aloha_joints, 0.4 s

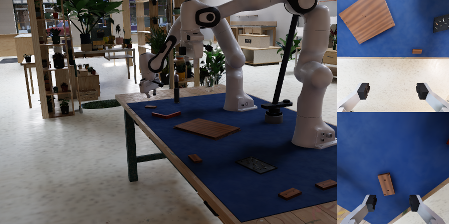R joints -19 25 -6 121 5 42 -159, 561 -594 98, -11 7 -99, 76 65 -4, 56. L joints 18 -2 5 112 0 70 23, 565 142 393, 0 -1 -100, 0 100 -1, 80. Camera 1181 1678 610, -30 -92 -26, -95 32 -3
[0.314, -0.032, 0.090, 1.948, 0.003, 1.224, 0.403, 1.00, -0.331, 0.435, -0.108, 2.111, 0.092, 0.732, -2.781, 0.70]

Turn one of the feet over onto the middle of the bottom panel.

[0.314, -0.031, 0.090, 1.946, 0.003, 1.226, 0.403, 1.00, -0.425, 0.519, -0.068, 2.049, 0.073, 0.714, -3.061, 0.70]
